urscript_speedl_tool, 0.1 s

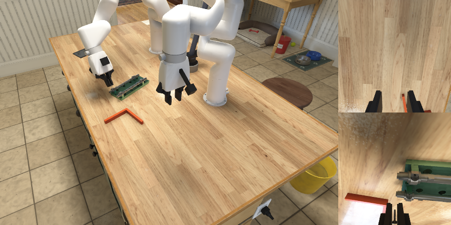R -308 670 1013, 35 86 -36, 60 9 79, 6. L 16 502 669, -1 100 0, -83 0 -56, 34. Camera 771, 0 66 76, 100 0 0

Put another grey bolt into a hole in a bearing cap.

speedl(in_tool([-0.008, 0.071, 0.085, -0.14, -0.20, 0.19]), a=5) # right
rq_move(238) # right
speedl(in_tool([0.000, 0.000, 0.000, 0.00, 0.00, 0.00]), a=5) # left
rq_move(157) # left
